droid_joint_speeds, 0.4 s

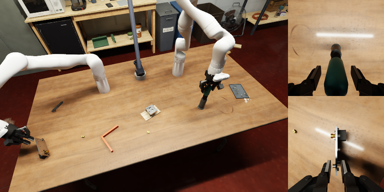R joints -69 65 -34 44 10 89 69, 449 -785 121, 12 38 -92, 37 -87 -31, 22. L joints 34 24 50 107 -22 58 -155, 460 345 194, 2 0 -100, 1 -100 0, 62. Camera 1001 -186 923, -64 13 -76, 26 96 -5

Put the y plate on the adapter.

[0.00, 0.00, 0.00, 0.00, 0.00, 0.00, 0.00, 0.75, 0.12, -0.18, 0.10, -0.24, 0.20, 0.36, -0.18, 0.27]
